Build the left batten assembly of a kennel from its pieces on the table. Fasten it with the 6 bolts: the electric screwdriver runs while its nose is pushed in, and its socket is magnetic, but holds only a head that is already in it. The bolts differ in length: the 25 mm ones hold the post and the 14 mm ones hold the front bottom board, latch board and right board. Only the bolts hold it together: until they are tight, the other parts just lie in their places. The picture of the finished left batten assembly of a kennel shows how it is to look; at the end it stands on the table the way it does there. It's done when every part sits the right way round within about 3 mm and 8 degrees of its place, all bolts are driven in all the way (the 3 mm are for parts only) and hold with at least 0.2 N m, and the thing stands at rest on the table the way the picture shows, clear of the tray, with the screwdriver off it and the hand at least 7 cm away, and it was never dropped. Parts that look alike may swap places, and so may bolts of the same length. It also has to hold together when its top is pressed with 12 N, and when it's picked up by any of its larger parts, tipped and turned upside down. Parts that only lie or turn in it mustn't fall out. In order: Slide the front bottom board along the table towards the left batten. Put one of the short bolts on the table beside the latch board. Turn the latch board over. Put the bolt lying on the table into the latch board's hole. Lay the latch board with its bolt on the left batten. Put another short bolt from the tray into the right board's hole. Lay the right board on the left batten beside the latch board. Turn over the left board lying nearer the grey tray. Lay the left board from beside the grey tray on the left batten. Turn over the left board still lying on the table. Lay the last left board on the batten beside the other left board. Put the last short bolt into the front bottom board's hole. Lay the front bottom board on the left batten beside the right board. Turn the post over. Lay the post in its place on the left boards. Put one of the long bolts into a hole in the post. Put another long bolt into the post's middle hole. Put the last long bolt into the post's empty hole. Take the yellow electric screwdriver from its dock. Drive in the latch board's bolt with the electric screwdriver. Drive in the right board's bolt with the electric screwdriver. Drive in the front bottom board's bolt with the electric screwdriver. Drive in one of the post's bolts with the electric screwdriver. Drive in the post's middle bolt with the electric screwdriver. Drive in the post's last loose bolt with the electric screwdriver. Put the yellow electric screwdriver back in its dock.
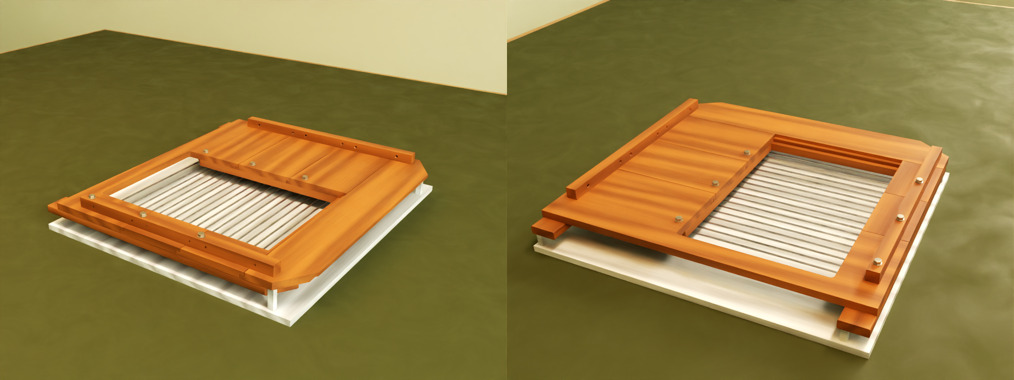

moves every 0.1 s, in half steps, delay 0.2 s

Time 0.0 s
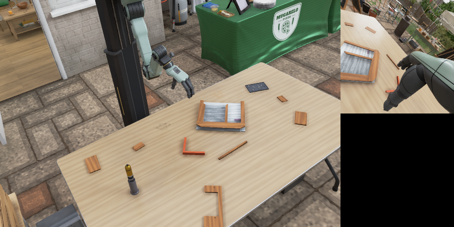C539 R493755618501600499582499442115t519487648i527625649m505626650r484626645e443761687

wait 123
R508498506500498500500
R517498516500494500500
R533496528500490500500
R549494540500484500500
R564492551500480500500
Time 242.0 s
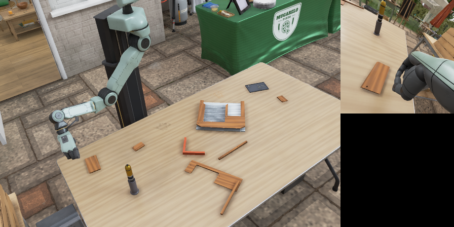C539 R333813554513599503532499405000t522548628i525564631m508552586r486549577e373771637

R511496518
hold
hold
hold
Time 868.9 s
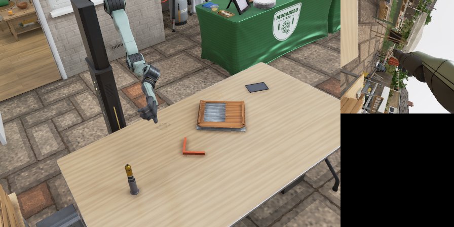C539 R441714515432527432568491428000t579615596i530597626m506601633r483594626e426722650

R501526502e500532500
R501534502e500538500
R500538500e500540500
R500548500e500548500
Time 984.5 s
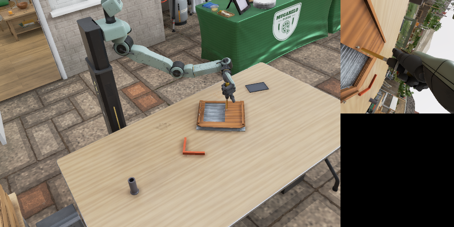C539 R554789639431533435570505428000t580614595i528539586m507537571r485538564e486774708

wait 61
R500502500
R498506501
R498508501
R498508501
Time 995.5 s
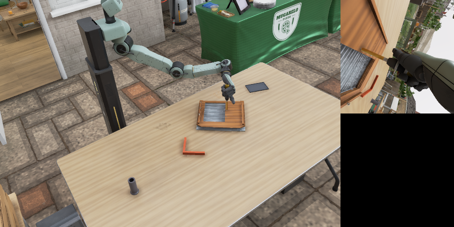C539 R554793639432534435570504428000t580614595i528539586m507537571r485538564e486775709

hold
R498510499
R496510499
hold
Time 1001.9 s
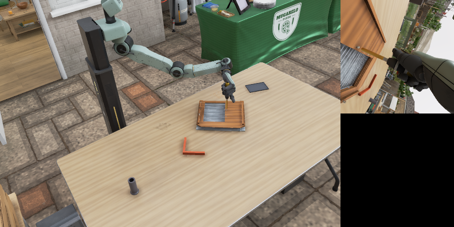C539 R554789639431533435570505429000t580614595i528539586m507537571r485537564e486775709

hold
hold
hold
hold
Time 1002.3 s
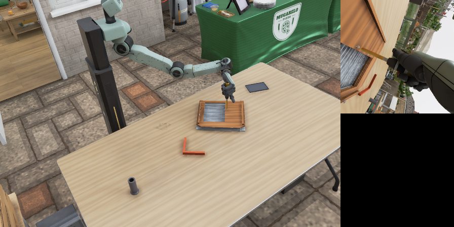C539 R554789639431533435570505429000t580614595i528539586m507537571r485537564e486775709

hold
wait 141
R501502502
R502506501502500499500
R502508501
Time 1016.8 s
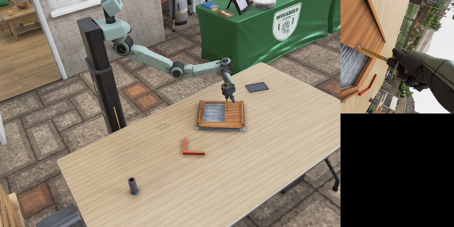C539 R554789639431533435570505429000t580614595i528539586m507537571r485537564e486775709

R500506500501500498500
hold
hold
hold
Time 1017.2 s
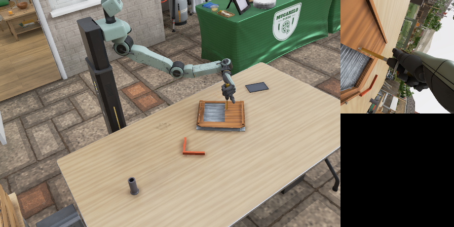C539 R554791639431533435570505429000t580614595i528539586m507537571r485537564e486775709

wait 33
R500500500
hold
R500500500
R500502500
R498502501
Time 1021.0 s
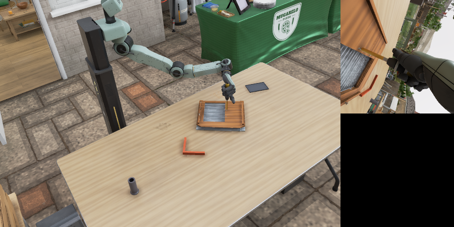C539 R554791639431533435570505429000t580614595i528539586m507537571r485537564e486775709

R498502501
hold
R500504500
R500506500
hold
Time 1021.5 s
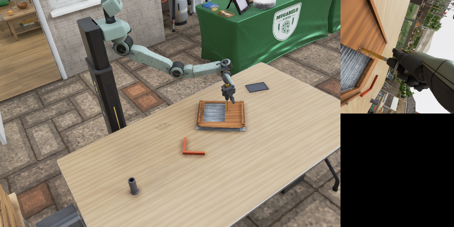C539 R554792639432534435570505429000t580614595i528539586m507537571r485537564e486775708

R501506502
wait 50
R500506500
hold
hold
hold
hold
hold
hold
hold
hold
hold
hold
hold
hold
hold
hold
hold
hold
hold
hold
R498504501
hold
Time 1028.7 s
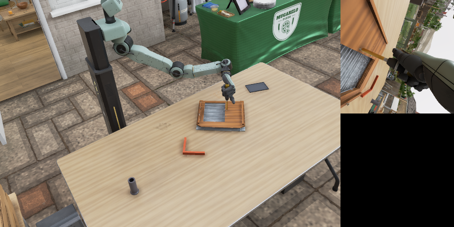C539 R554792639432535436570505429000t580614595i528539586m507537571r485537564e486775708

hold
R498506501
hold
R496504501
hold
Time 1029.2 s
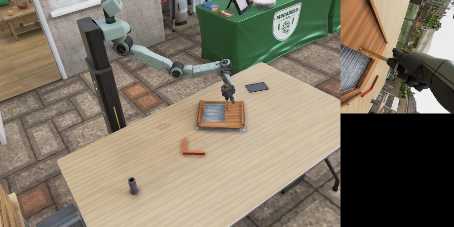C539 R554792639432535436570505429000t580614595i528539586m507537571r485537564e486776708

R498504501
hold
hold
hold
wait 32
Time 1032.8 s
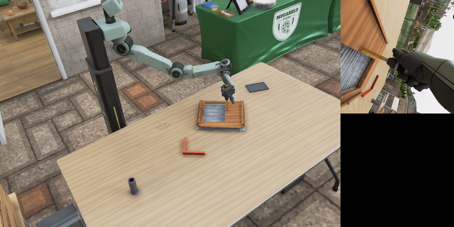C539 R553793639432535436570504429000t580614595i528539586m507537571r485537564e485776709

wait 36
R498502501
hold
hold
R498500501
hold
hold
R499498498
hold
hold
hold
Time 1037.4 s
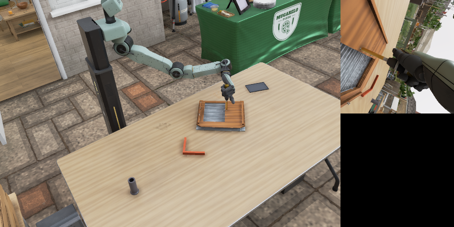C539 R553792639432534436570505428000t580614594i528539586m507537571r485537564e485776709

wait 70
R498500499
hold
R498502499
hold
hold
R496500499
R495500497
hold
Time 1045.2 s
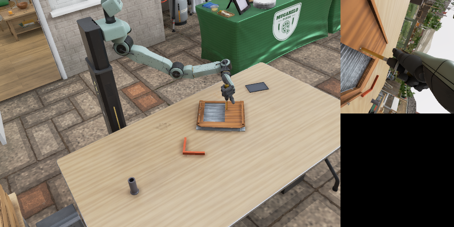C539 R553792639432535436570505429000t580614594i528539586m507537571r485537564e485776708

R495500497
hold
R495500497
hold
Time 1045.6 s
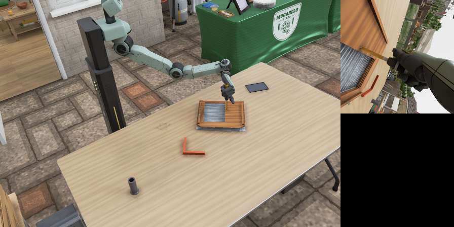C539 R553793639432535436570505429000t580614594i528539586m507537571r485537564e485777708

hold
hold
hold
hold
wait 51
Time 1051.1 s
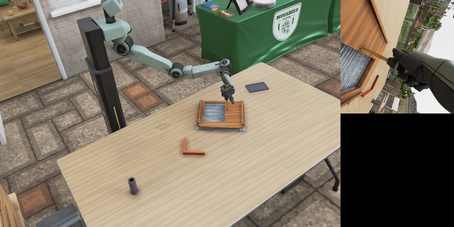C539 R553793639432535436570505429000t580615594i528539586m507537571r485537564e485777708

hold
hold
hold
hold
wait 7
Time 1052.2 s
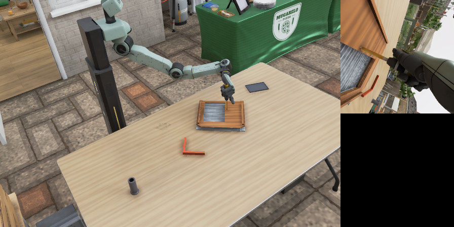C539 R553793639432535436570505429000t580615594i528539586m507537571r485537564e485777708

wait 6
R498500499
R500500500
R501500502
R502500501
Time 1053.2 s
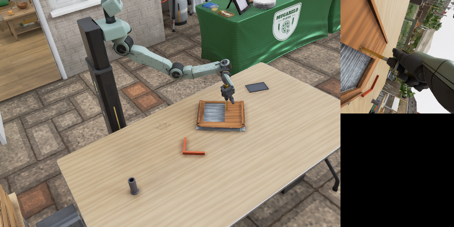C539 R553793639432535436570505429000t580614594i528539586m507537571r485537564e485777708

R502500501
R503500503
R505500503499498504500
R507500502
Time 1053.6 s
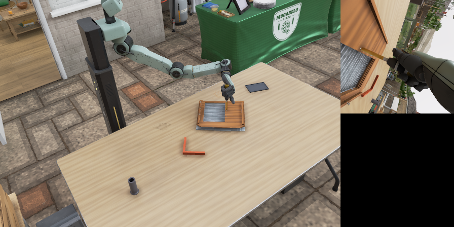C539 R553792639432535436570505428000t580614594i528539586m507537571r485537564e485776708

R507500504497498505500
R509500504496496507500
R509500504498496507500
R509500504498496507500
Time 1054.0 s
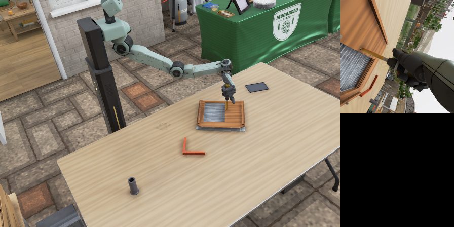C539 R555792639431532435570506429000t580614594i528539586m507537571r485537564e486774709

R509500504498496507500
R509498504497496505500
R509498504497496505500
R509498504498496507500
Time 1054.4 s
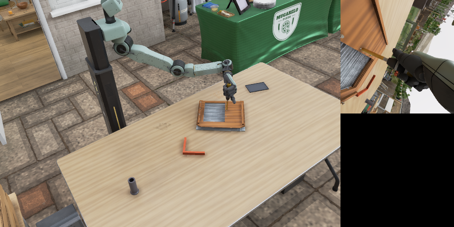C539 R556792640432527432572508431000t580614594i528539586m507537571r485537563e488772710

R509500504498496507500
R509500504497496505500
R507500502497496505500
R507500502499496504500r500502497
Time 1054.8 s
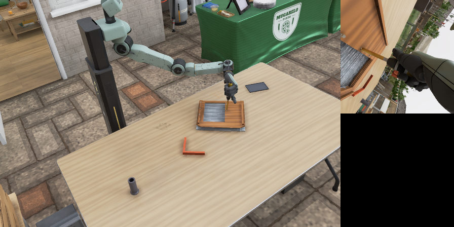C539 R558791641432522430573510433000t580614595i528539586m507537571r485537563e489770710

R504500501499498502500
R502500501
hold
hold
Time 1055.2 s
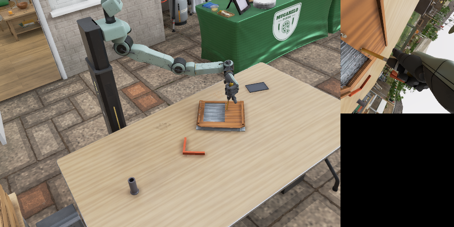C539 R560791641433519428574511434000t580614595i528539586m507537571r485537563e489769711

hold
hold
R500500500500500500500
hold
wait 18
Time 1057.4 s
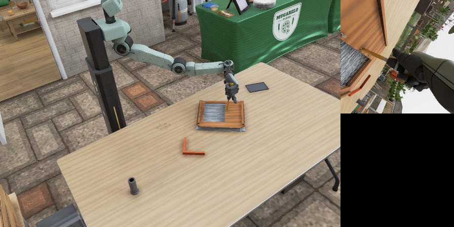C539 R560791641433518428574512434000t580614595i528539586m507537571r485537563e490769711

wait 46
R501498502
hold
R502496499
hold
R500496500
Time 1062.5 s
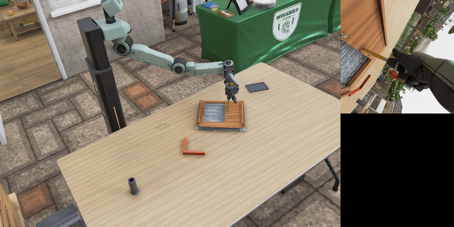C539 R560791641433518428574512434000t580614595i528539586m507537571r485537563e490769711

R500494500
hold
R501494502
hold
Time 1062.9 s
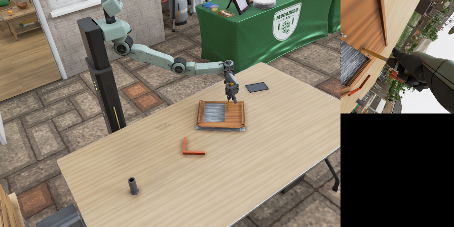C539 R560791641433517428574512434000t580614595i528539586m507537571r485537563e490768711

hold
hold
R500498500
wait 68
R498500501
hold
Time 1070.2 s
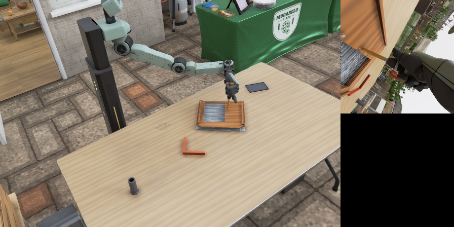C539 R560790641433518428574511434000t580614595i528539586m507537571r485537563e490768711

R500502500
R500502500
hold
R498500501
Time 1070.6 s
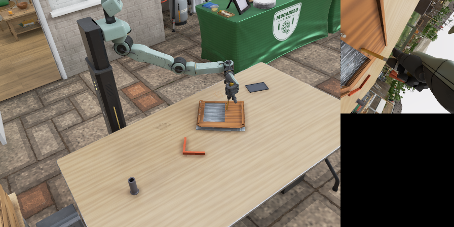C539 R560791641433517428574512434000t580614595i528539586m507537571r485537563e490768711

hold
hold
hold
hold
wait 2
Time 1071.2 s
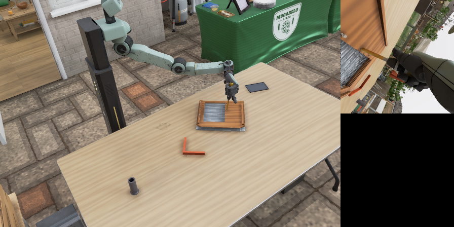C539 R560791641433518428574511434000t580614595i528539586m507537571r485537563e490769711

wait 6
R500504500
R500506500
hold
R500508500
R499508498
R498508499
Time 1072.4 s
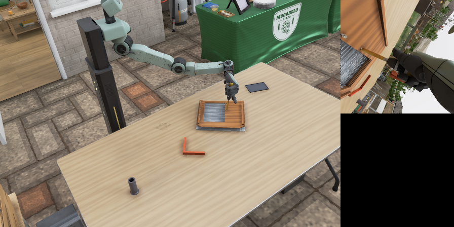C539 R560791641433518428574511434000t580614595i528539586m507537571r485537563e490769711

R498508499
R497508497
hold
R498508499
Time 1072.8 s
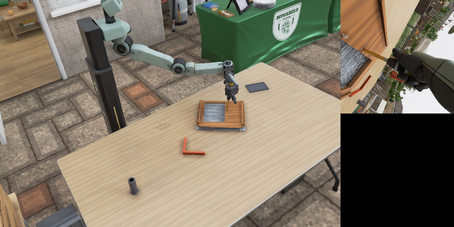C539 R560791641434519428575511434000t580614595i528539586m507537570r485537563e489769711

R498510499
hold
hold
hold
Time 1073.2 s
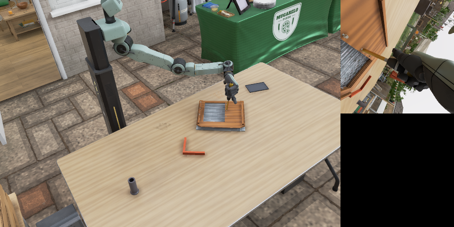C539 R559792641434519428575511435000t580614595i528539586m507537571r485537563e489770711

R498510499499500502500
hold
R498508499
hold
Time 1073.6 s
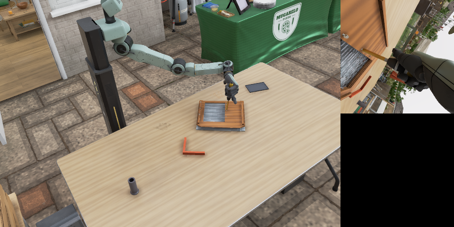C539 R559792641434519427575512435000t580614595i528539586m507537571r485537563e489770711

hold
hold
hold
hold
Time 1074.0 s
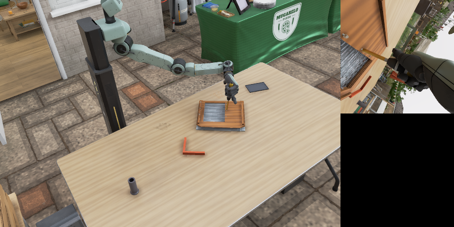C539 R560792641434519427575512435000t580614595i528539586m507537571r485537563e489770711

hold
hold
hold
hold
